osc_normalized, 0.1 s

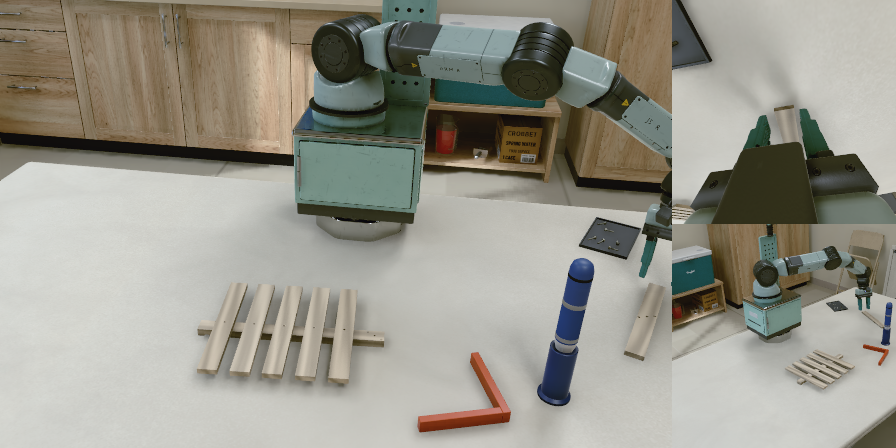R 171 584 36, 16 -7 -99, 38 92 0, 44. Camera 1276 149 682, -87 -14 -47, -16 99 1

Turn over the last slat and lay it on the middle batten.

[-0.001, 0.003, -0.016, 0.000, 0.000, 0.000, 0.06]
